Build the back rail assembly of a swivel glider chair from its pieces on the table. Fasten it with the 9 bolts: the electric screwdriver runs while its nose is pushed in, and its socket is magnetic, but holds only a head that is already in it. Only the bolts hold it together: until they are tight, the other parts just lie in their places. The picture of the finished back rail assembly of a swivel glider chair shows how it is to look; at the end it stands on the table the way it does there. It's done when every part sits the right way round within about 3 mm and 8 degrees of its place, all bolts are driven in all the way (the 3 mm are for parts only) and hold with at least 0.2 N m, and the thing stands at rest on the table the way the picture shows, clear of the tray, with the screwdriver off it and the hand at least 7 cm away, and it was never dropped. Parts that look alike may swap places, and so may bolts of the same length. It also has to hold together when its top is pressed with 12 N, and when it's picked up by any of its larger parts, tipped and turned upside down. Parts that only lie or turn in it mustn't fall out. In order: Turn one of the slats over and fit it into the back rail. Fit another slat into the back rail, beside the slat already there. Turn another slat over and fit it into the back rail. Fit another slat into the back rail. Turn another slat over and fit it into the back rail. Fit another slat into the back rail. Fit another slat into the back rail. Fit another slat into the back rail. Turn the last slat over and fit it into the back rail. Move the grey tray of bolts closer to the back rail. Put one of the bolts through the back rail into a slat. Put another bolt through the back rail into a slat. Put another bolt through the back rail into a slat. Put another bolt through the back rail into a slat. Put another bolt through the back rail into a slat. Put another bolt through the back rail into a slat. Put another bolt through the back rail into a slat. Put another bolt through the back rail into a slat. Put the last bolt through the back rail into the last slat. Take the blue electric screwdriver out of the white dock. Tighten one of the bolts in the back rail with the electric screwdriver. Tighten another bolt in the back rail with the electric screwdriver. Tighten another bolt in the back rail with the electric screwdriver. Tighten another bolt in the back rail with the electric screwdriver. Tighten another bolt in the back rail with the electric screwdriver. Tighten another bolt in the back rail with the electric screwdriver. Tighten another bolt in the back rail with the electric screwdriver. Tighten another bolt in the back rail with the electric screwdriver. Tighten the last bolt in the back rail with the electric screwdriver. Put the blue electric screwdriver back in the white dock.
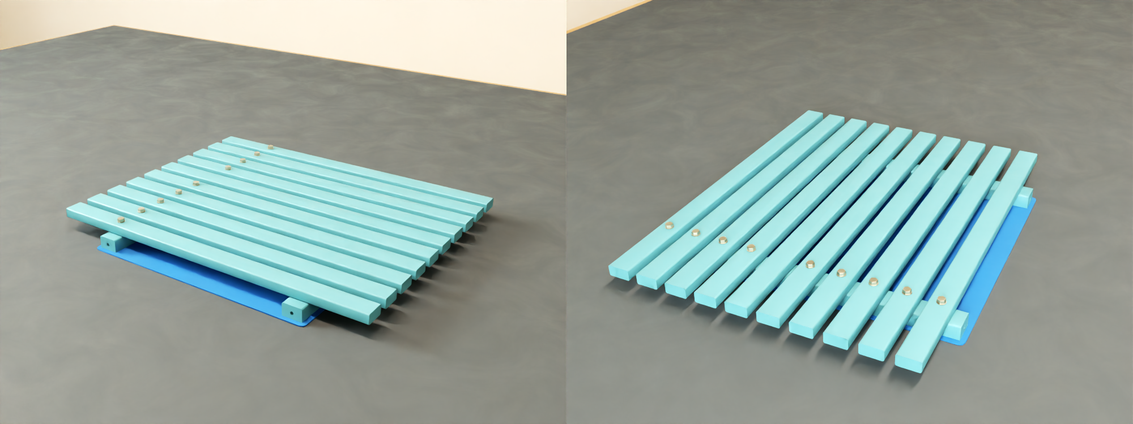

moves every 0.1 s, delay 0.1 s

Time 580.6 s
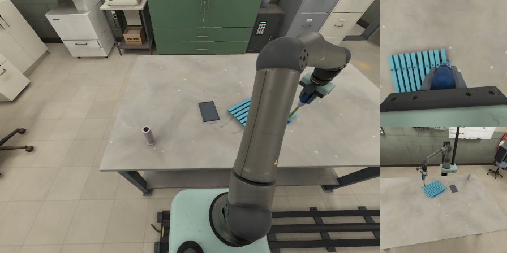C555 R639629380521597513550501413033e550547329

hold
R500504500
hold
R500504500
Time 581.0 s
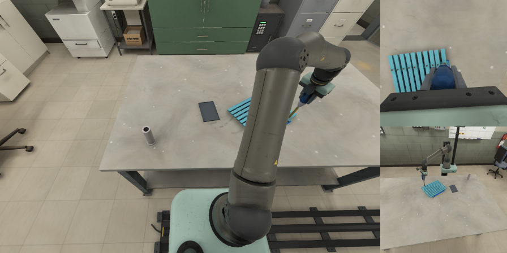C555 R639629380521597513550501413033e550547329

hold
R500504500
hold
R500504500
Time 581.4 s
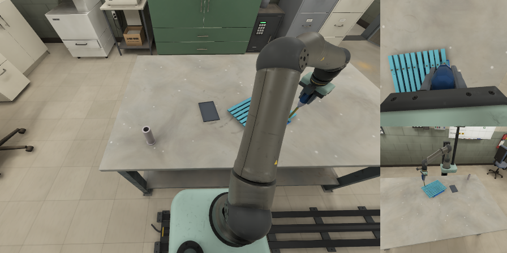C555 R639629380521597513550501413033e550547329

hold
R500504500
hold
R500504500
